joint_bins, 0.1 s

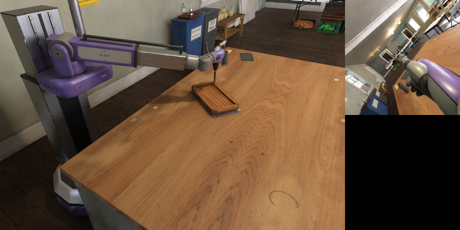R joints -36 81 223 93 -58 -10, 571 631 234, -64 76 -3, 76 64 -1, 0, tips 64 96 80, 22 34 71, 5 32 74, -11 32 74, -28 43 77. Torso joints 595. Base. Camera 1123 -618 698, -47 67 -58, 83 56 -2

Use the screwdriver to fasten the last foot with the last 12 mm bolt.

128 128 128 128 128 128 0 128 128 128 128 128 128 128 128 128 128 128 128 128 128 128 128 128 128 128
